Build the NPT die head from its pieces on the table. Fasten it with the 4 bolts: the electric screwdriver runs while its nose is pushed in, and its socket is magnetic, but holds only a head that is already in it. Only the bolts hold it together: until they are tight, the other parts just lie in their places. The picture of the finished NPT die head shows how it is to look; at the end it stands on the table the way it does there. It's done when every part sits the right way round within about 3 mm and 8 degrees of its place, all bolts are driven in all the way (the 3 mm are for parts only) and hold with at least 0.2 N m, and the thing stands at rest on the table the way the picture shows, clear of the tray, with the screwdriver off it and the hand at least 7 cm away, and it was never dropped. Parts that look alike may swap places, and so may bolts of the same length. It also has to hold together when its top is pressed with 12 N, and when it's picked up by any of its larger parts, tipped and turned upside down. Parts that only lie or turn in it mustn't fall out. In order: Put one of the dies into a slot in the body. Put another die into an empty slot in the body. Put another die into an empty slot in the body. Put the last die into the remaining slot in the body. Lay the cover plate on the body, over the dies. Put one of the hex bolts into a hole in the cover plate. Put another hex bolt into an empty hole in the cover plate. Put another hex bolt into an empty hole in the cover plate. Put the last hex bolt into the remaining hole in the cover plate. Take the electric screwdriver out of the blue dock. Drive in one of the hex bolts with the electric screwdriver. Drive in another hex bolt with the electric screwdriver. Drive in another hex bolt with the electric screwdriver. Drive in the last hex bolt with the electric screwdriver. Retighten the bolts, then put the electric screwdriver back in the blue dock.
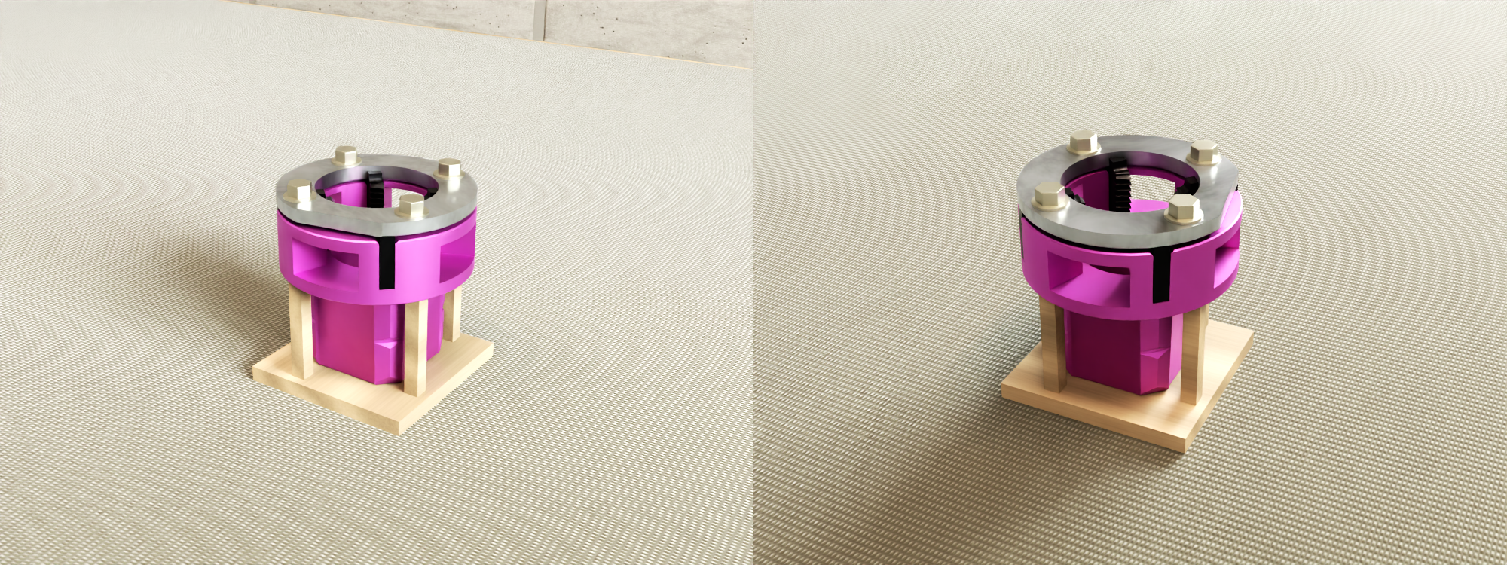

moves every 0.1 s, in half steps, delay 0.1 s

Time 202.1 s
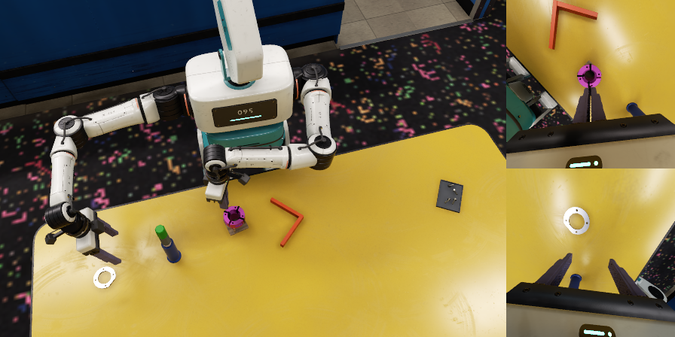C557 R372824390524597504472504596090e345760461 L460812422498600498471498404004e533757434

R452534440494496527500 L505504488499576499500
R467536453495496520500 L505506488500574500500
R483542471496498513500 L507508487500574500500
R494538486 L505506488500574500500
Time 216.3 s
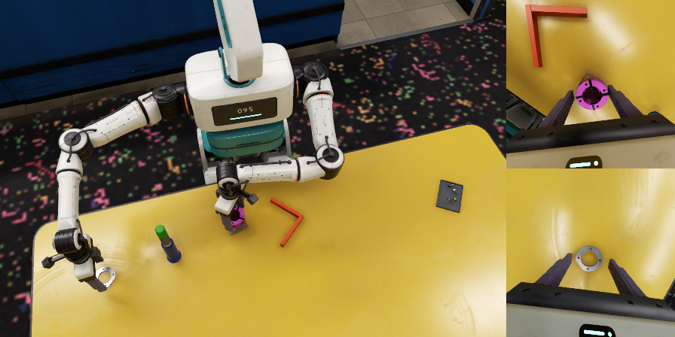C557 R359837375502600499470501595090e351760449 L467832421498600499459498409083e540770434

L502502504
hold
L499500499500500500500
L496500496
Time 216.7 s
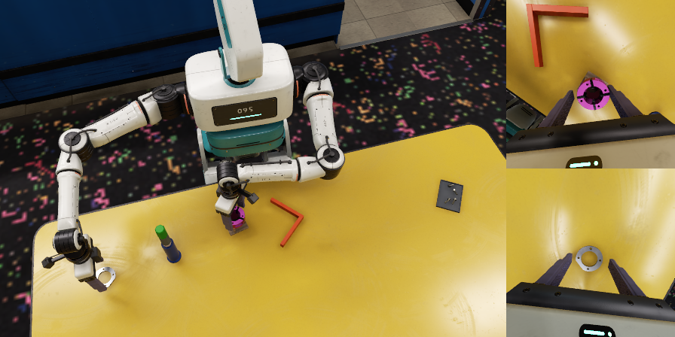C557 R359838375502600499470501595090e351760449 L467832422499600499459498409083e540770434

L497500494
L498500496
L500500497
hold
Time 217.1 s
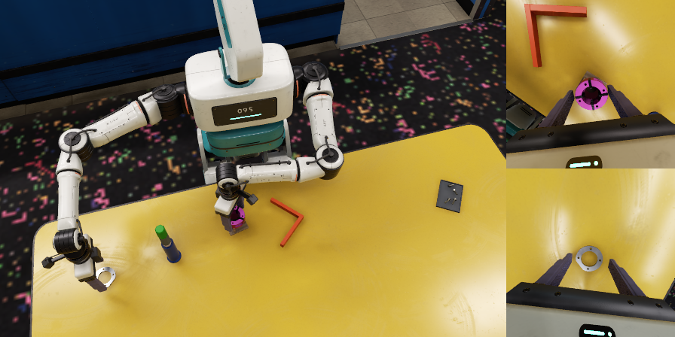C557 R359837375502600499470501595090e351760449 L467832421498600499459499409083e540770434

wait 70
R503504500
R504510498
R504516498500498500500
R504518498
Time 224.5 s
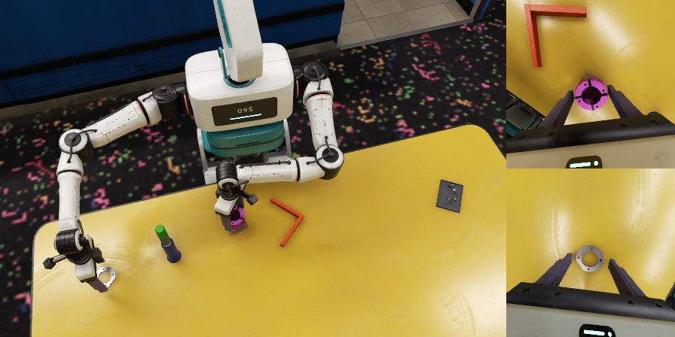C557 R360839374502600499469501595090e351760449 L467832421498600499459498409083e540770434

R503516497
R501514499
R500510500
R500506500
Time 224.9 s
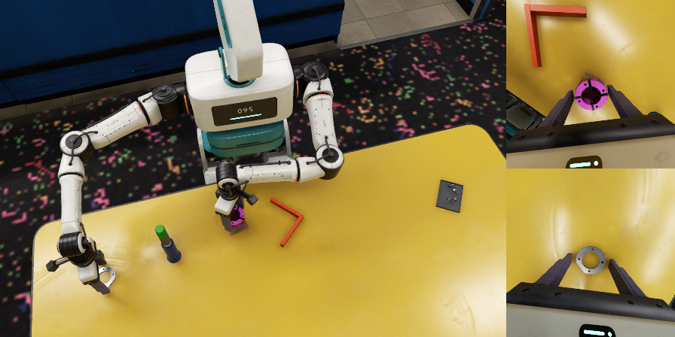C557 R360842374502600499469501595090e352761448 L467832421498600499459498409083e540770434

hold
R500502500
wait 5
R500500500500500500475
hold
hold
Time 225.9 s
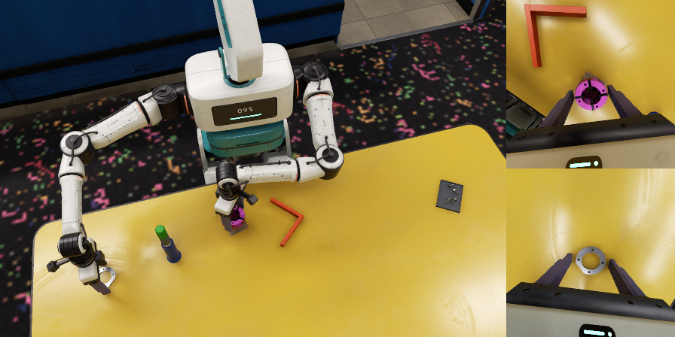C557 R360843374502600499469501595090e352762448 L467832421498600499459498409083e540770434

hold
hold
hold
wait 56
R500496500 L499496499
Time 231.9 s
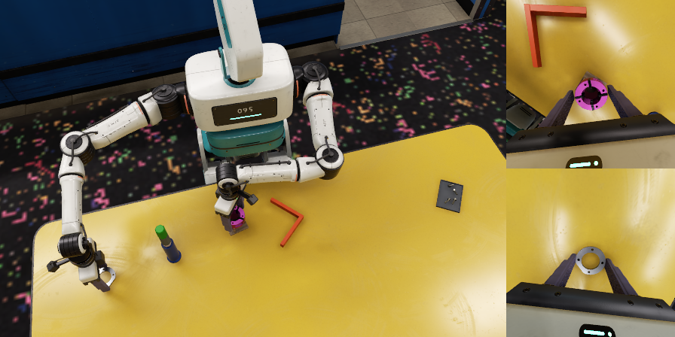C557 R360843374502600499469501595071e352762448 L467832421498600499459498409083e540770434

R499488499 L500488497
R500478500 L501478499
R505466507500498500500 L504466501
R512456517500496500500 L511458502500496500460
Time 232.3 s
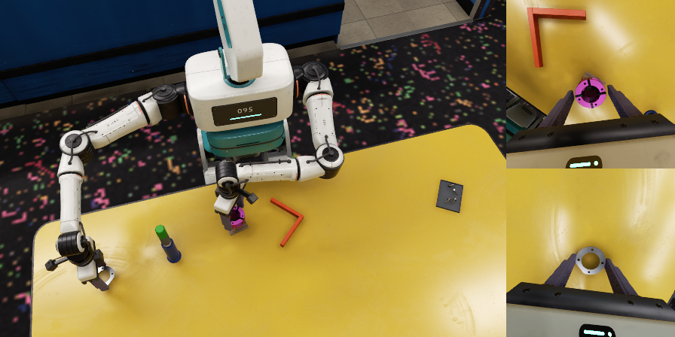C557 R360840374502600499469501595071e352761448 L467829420498600499459498409083e539769434

R522450532500492500500 L524458503500490500460
R532452545500488500500 L543466507500484500460
R544462562500486500500 L561480510500476500500
R552472573503484500500 L578492512501470499460e576478515
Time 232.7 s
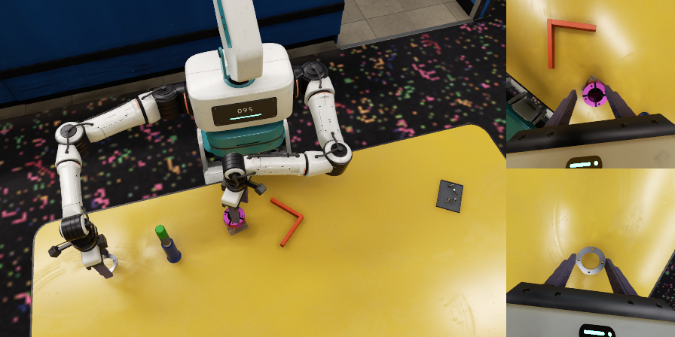C557 R366829382501600498462502592071e348759455 L474820421498600498468498405058e545765435

R556476578503480500500e479502543 L590500518501466499475e590474523
R560478577501478499500 L596504517500466500500
R560482574503478497500 L595508515503466500500
R564478570503478497500 L592506512501464499500
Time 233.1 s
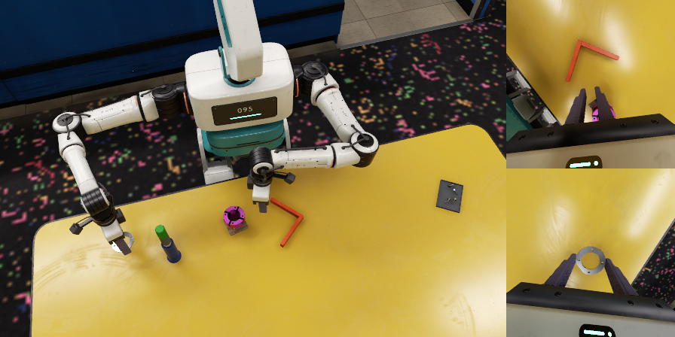C557 R379824399501600498448502585071e343760465 L494820425498600498494497400022e564763440

R566480570503476500500 L592508512501464499500
R569480567503476500500 L594506510501466499500
R575482561503476500500 L598504509501466499500e576496562
R580482555501474499500e508488477 L599502510501464499500
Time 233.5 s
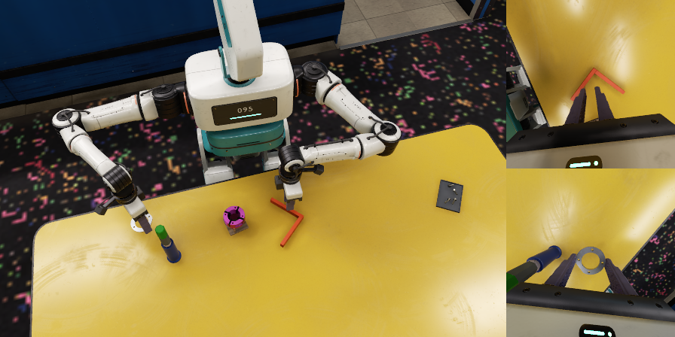C557 R394820414501600499434502575071e341760469 L515822427499600498521498402022e582765450

R590482547501472499500 L600504516501464499500
R594482540504472498500e527482441 L600504519501466499500
R598484536503470500500 L598502514500466500500e556496581
R597490530501470499500 L597502513500464500500
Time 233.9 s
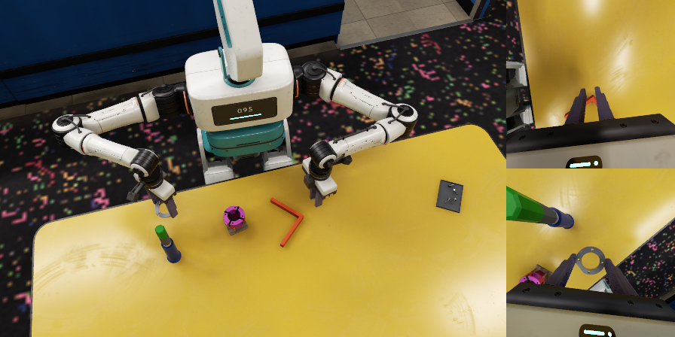C557 R413816424501600500419501559071e345756460 L537823431500600498547498412022e598765467

R600492521501472499500 L598500512501464499500
R602494510501472499500e572462416 L598504514501466499500
R600496500501470499500 L595506515501466499500
R599498493500472497500 L593506515501464499500
